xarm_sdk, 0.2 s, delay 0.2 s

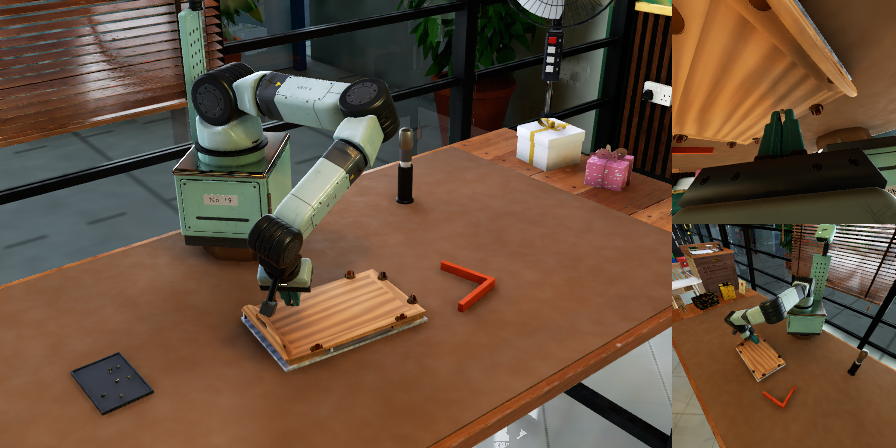R 190 -332 65, -1 54 -84, -100 -3 0, 6. Camera 485 -1601 875, -14 88 -45, 99 15 -2
arm.set_servo_cartesian([189.9, -332.1, 65.4, -179.9, 32.5, -88.2])
arm.set_gripper_position(55)

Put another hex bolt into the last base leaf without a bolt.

arm.set_servo_cartesian([183.7, -330.2, 65.8, -179.9, 28.0, -105.4])
arm.set_gripper_position(30)
